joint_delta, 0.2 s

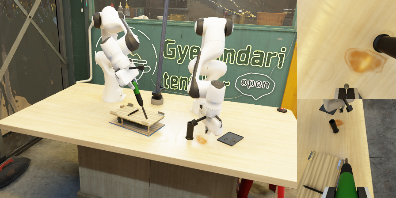R joints 5 13 26 112 35 47 -81, 580 18 312, -5 56 -83, 100 -1 -7, 30. L joints -5 17 -3 138 8 31 -71, 532 429 88, -8 -6 -99, -82 -56 10, 2. Camera 1814 462 717, -90 -26 -34, -29 96 3

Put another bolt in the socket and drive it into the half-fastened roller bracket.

R453531510471582540373470 L496505545471547509458499
